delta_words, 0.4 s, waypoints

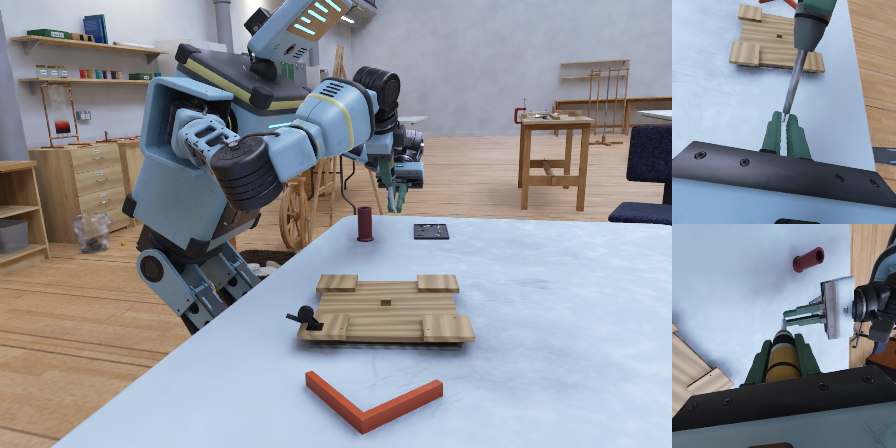R 107 160 1089, 15 84 52, 26 -54 80, 30. L 128 254 1162, -23 65 -73, -95 0 30, 9. Base. Camera 385, -1 24 97, 100 4 0

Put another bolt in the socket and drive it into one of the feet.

R left 51 down 5 near 78 tipnear 17 tipleft 6 close 29 L right 11 up 8 away 29 tipnear 1 cw 13 tipright 14 open 1 B500500500
